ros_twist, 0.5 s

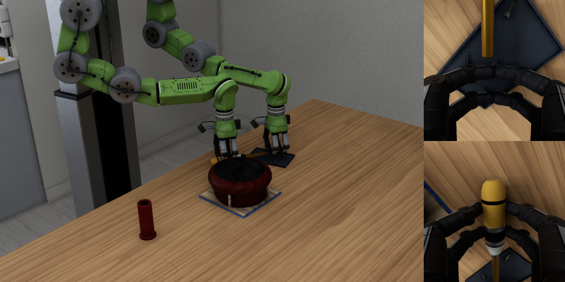R 397 56 34, 0 -1 -100, -75 66 -1, 22, tips 19 -19 145, 18 19 145, -18 19 145, -18 -19 145. L 513 198 20, 0 0 -100, -75 66 0, 0, tips 19 6 130, 18 -6 130, -18 -6 130, -18 6 130. Base. Camera 1258 -1321 883, -50 75 -43, 84 54 -4

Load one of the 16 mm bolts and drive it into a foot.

right_twist: {linear: {x: 0.000, y: 0.000, z: 0.000}, angular: {x: 0.00, y: 0.00, z: 0.00}}
right_gripper: {position: 0.007}
right_thumb: {thumb_x: 0.000, thumb_y: 0.000, thumb_z: 0.000}
right_index: {index_x: 0.000, index_y: 0.000, index_z: 0.000}
right_middle: {middle_x: 0.000, middle_y: 0.000, middle_z: 0.000}
right_ring: {ring_x: 0.000, ring_y: 0.000, ring_z: 0.000}
left_twist: {linear: {x: 0.005, y: -0.018, z: 0.007}, angular: {x: 0.00, y: 0.00, z: 0.00}}
left_gripper: {position: 0.000}
left_thumb: {thumb_x: 0.000, thumb_y: 0.000, thumb_z: 0.000}
left_index: {index_x: 0.000, index_y: 0.000, index_z: 0.000}
left_middle: {middle_x: 0.000, middle_y: 0.000, middle_z: 0.000}
left_ring: {ring_x: 0.000, ring_y: 0.000, ring_z: 0.000}
cmd_vel: {linear: {x: 0.000, y: 0.000}, angular: {z: 0.000}}
